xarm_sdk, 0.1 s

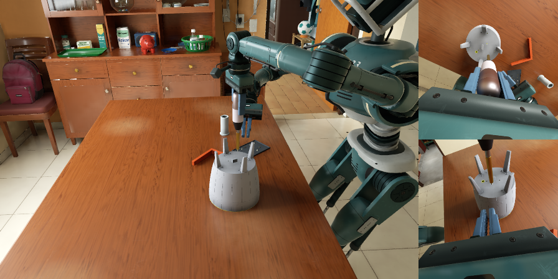R 440 -10 179, 17 79 -60, 98 -19 3, 6. L 479 83 321, -1 0 -100, 29 -96 -1, 36. Base. Camera 595 1004 716, -2 -88 -48, -100 3 -3
right.set_servo_cartesian([439.6, -10.1, 179.1, 177.5, -53.3, 81.3])
right.set_gripper_position(49)
left.set_servo_cartesian([479.4, 83.0, 321.1, -179.7, 0.3, 16.9])
left.set_gripper_position(278)
base.move(0.0, 0.0, 0.0)

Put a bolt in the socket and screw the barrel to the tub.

right.set_servo_cartesian([432.1, -25.9, 167.8, 178.1, -42.7, 91.8])
right.set_gripper_position(63)
left.set_servo_cartesian([478.0, 93.7, 322.1, -180.2, 0.5, 7.4])
left.set_gripper_position(3)
